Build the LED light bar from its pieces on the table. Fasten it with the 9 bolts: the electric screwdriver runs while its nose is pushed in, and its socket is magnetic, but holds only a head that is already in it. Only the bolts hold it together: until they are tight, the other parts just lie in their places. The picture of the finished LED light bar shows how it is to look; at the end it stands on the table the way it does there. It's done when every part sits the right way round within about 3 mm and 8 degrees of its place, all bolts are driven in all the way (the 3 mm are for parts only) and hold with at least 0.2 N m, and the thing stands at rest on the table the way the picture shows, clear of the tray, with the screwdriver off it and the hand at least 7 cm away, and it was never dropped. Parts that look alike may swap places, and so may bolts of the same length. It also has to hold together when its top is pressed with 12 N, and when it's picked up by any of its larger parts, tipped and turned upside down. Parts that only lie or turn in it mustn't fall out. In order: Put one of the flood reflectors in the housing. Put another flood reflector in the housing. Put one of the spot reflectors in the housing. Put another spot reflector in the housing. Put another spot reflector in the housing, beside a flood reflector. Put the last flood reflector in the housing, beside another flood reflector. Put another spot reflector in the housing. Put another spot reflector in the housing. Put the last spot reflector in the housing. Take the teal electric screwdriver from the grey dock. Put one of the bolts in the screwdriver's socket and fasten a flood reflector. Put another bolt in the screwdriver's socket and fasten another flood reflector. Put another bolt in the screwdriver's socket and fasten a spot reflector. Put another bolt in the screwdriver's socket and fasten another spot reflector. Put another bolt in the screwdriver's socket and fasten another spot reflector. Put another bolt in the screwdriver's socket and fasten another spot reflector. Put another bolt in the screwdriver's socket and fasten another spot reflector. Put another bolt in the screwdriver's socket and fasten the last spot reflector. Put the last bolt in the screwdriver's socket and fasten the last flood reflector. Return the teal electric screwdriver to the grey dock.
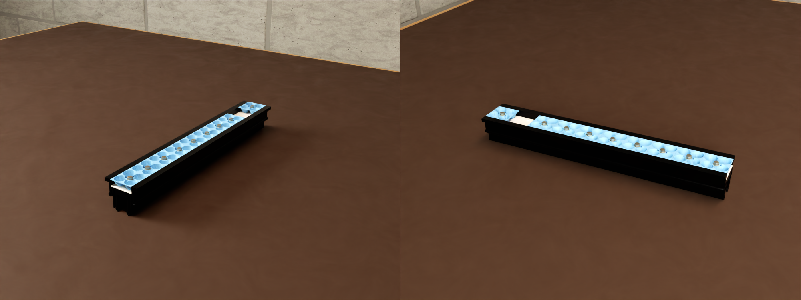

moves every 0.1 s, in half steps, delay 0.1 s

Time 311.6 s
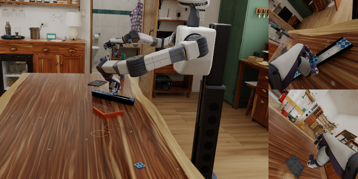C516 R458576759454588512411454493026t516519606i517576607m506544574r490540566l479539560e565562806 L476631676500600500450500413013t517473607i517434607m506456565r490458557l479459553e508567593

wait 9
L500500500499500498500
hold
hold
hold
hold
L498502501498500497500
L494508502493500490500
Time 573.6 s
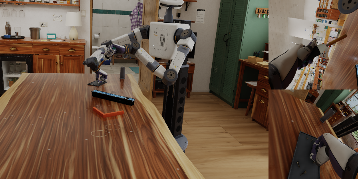C516 R442644781503600502563496578000t518541605i519553607m507545563r490543556l478542551e450576831 L459577705453553430583555486000t566404578i521466583m505471570r489473563l473471558e567606710

Rm500499502r500499502l501499502
Rm500500502
hold
Rr500500501
R501502502
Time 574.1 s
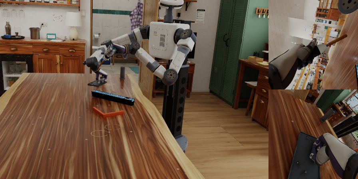C516 R442643781503600502563496578000t517541605i519553607m507544567r490542559l479540554e449576831 L459577705453553430583554486000t566404578i521466583m505471570r489473563l473471558e567606710

R501500502e496492501
R500488497501506502500t501501500e490480497
R499472491502516503500e488468494
R499450481507534507500t501502499i501497498e487456485
R499436471514552510500t501503499i501496498
R499436464518564512500m500500499r500500499e493472473
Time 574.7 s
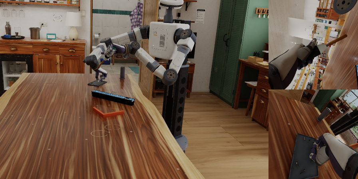C516 R442638779501600505572496570000t518540605i519553607m507544567r490542560l479540554e447569830 L458577705453553430583554486000t566404578i521466583m505471570r489473563l473471558e567606710

R497448461520568508500t500504498i500495497m500500498r500501498l500501499
R492468461521566505500t500505497i501495497m500500497l500501498
R491486463523566501500r499501498
R492496461524566500500m500501498r499501498
R493500463523566498500
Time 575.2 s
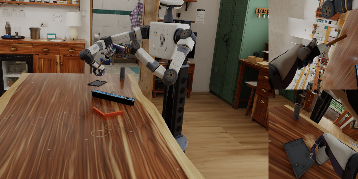C516 R440627770503597524598493517000t518540606i519553607m507544564r490543558l479541552e448566822 L458577705453553430583554486000t566404578i521466583m505471570r489473563l473471558e567606710

R492500464520566498500l500501499
R491498463520566498500e507500475
R492494464520566493500r500500499
R491492463517566490500
R490490465515566487500 L498500501e501496494
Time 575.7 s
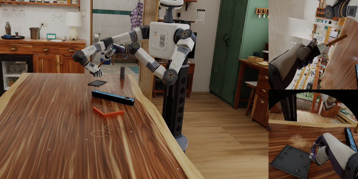C516 R439625760528589535587491451000t518540606i520553607m507545563r490543556l478542551e451568813 L458577705453553430583554486000t566404578i521466583m505471570r489473563l473471558e567606710

R491488467514564485500 L496502501e499490488
R490486468512564482500 L494504502e500490486
R490482468510566480500 L493508505e499492488
R491480470508566477500 L493510505
R492480471505568477500 L493508507
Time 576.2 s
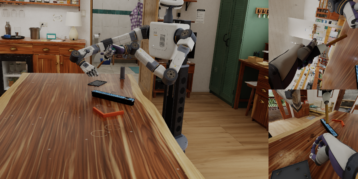C516 R437621750559578520544490411000t518540606i520553607m507545563r490543556l478542551e450571820 L457578705453553430583555486000t566404578i521466583m505471570r489473563l473471558e567605707

R490480473503568476500e492518585 L493508507
R491478474503568476500 L493510507
R494478475504566475500 L493510507
R496480473504566475500 L493510507
R497480475504566478500 L492508506
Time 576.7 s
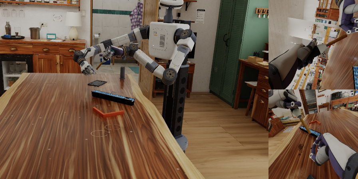C516 R435615741576563482484492402000t518540606i520553607m507545563r490543556l478542551e449575840 L455581707453553430583555486000t566404578i521466583m505471570r489473563l473471558e566606709

R499484478503562480500e503494569 L493508505
R500486483503548483500
R501490487502532489500 L500502503
R501494492501516494500
hold
